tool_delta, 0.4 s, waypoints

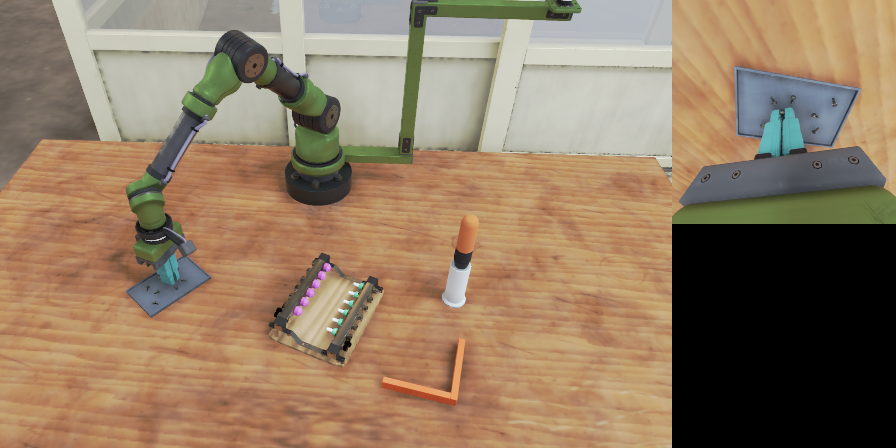R -355 868 784, 0 100 0, -41 0 -91, 6. Camera 884, 0 68 74, 100 0 0

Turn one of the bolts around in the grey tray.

R501500503500500500515
